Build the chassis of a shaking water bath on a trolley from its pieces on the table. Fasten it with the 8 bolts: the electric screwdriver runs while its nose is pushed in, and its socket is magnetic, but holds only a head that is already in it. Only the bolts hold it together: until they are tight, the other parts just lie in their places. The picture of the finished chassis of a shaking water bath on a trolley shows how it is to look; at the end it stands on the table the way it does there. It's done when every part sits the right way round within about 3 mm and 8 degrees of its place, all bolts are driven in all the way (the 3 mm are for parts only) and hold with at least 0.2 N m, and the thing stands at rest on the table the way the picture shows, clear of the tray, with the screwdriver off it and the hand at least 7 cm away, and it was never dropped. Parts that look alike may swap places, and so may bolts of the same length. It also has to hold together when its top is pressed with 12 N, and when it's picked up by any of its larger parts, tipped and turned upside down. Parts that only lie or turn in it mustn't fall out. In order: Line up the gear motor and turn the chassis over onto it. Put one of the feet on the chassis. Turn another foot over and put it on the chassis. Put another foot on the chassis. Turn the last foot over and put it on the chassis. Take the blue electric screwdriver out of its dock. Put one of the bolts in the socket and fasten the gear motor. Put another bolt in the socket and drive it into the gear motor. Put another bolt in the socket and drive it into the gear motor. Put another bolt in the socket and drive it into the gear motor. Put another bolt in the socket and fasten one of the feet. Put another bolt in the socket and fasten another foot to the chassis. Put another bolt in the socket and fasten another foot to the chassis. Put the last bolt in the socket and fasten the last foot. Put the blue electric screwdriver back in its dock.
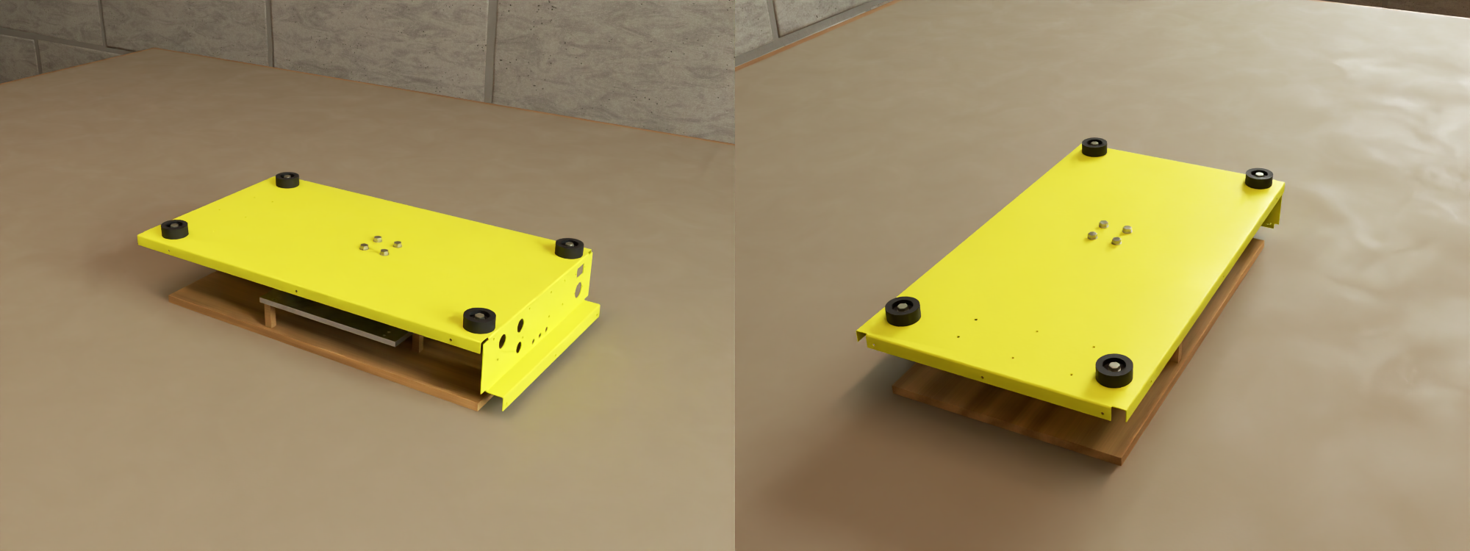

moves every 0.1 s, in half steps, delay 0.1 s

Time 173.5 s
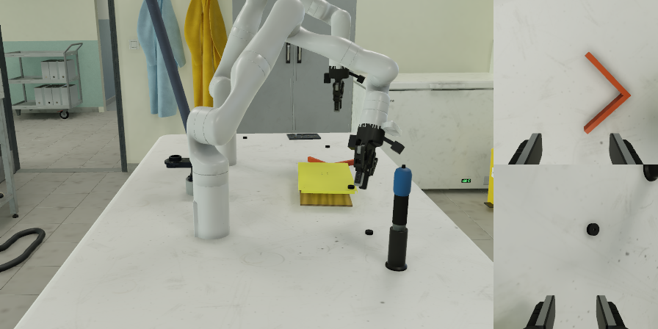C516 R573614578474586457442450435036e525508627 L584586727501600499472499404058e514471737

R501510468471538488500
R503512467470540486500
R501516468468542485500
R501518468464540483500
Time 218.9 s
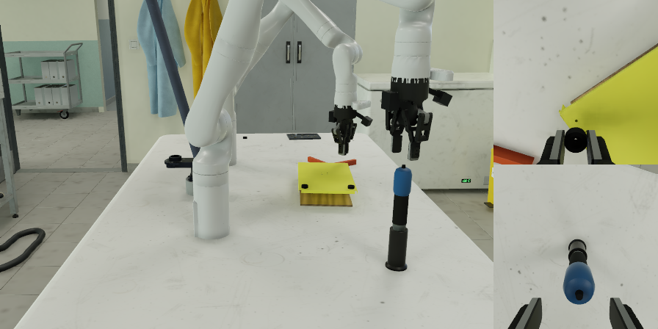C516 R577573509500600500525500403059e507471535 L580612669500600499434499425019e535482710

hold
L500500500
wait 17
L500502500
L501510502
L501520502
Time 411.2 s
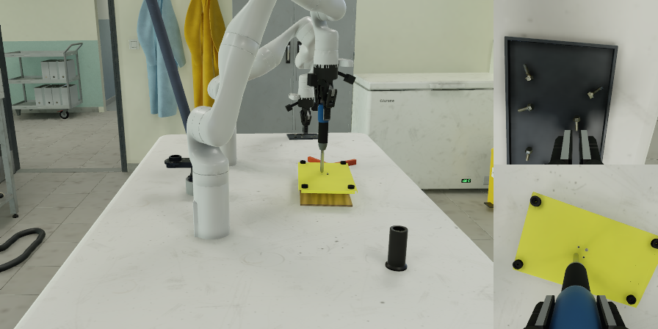C516 R556578644499600500521500402037e508473586 L566631833498600501488499599006e558518765

hold
hold
R497512499
hold
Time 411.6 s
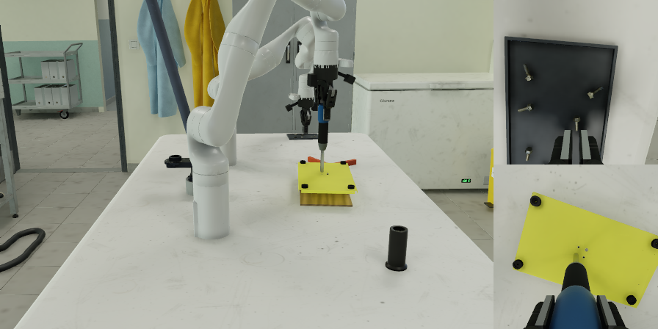C516 R556578644499600500521500402037e508473586 L566631833498600501488499599006e558518765

hold
hold
hold
R499512498
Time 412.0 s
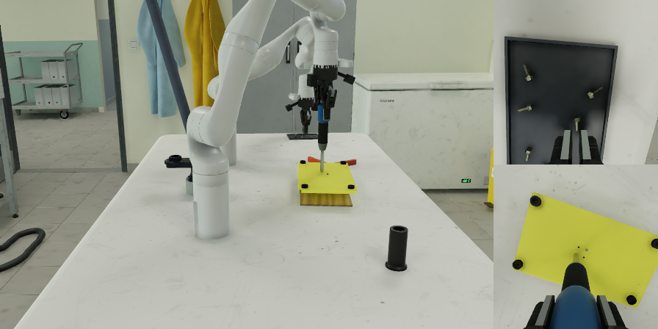C516 R556578644499600500521500402037e508473586 L566631833498600501488499599006e558518765

hold
hold
hold
hold
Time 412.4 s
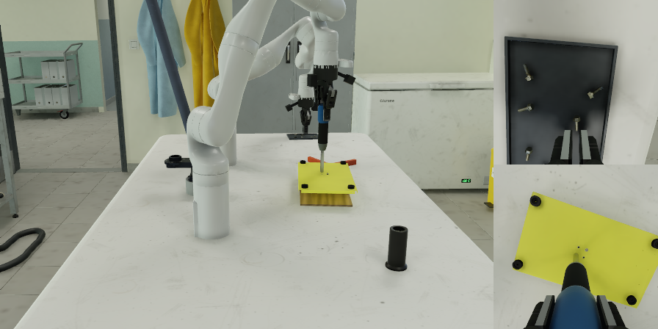C516 R556578644499600500521500402037e508473586 L566631833498600501488499599006e558518765

R497512499
hold
hold
R499512498
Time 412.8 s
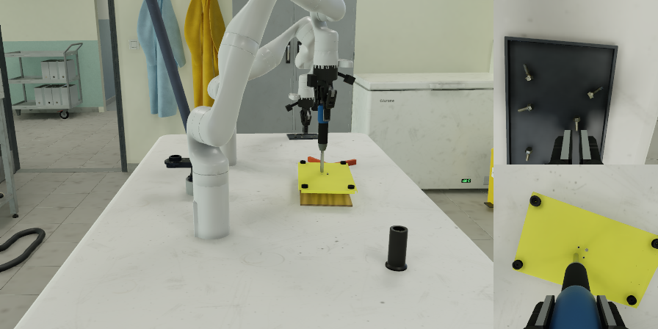C516 R556579644499600500521500402037e508473586 L566631833498600501488499599006e558518765

hold
hold
hold
hold
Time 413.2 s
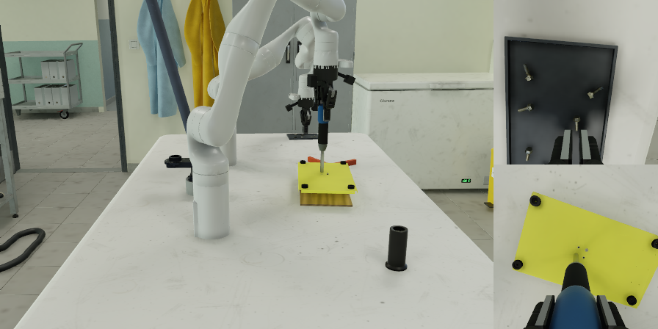C516 R556579644499600500521500402037e508473586 L566631833498600501488499599006e558518765

hold
hold
R497512499
hold
